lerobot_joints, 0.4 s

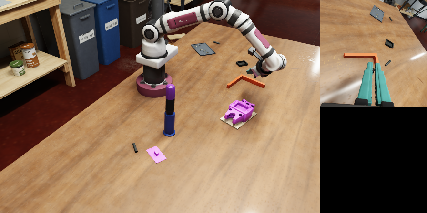R joints -5 58 73 11 102 -26, 384 202 872, -48 64 -60, 47 77 44, 5. Camera 630 -968 1528, -42 68 -61, 85 53 0
{"j1.pos": -5.3, "j2.pos": 58.4, "j3.pos": 73.0, "j4.pos": 11.4, "j5.pos": 102.3, "j6.pos": -25.6, "grip.pos": 6}

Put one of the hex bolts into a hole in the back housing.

{"j1.pos": 5.6, "j2.pos": 61.4, "j3.pos": 72.4, "j4.pos": 10.9, "j5.pos": 109.8, "j6.pos": -23.0, "grip.pos": 0}
